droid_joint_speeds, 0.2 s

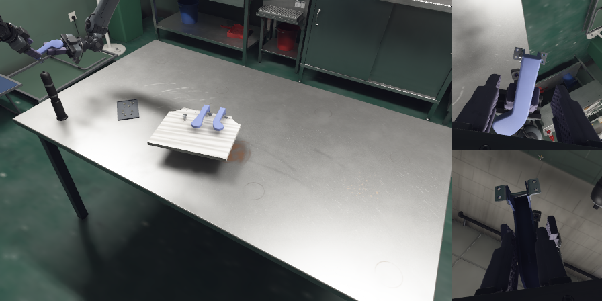R joints 15 29 -57 50 -37 73 -35, 365 -112 273, 25 94 21, -79 33 -52, 24. L joints 47 32 -97 101 -18 -24 5, 373 -51 299, 22 -64 -74, 79 -33 52, 60. Torso joints 732. Base. Camera -874 728 900, 32 -66 -68, -90 -44 1

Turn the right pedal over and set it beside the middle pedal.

[0.00, -0.01, 0.00, -0.01, 0.00, 0.00, 0.00, 1.00, -0.07, -0.21, -0.01, -0.33, 0.07, 0.13, -0.08, 0.61, 0.001, 0.000, 0.000, 0.00]
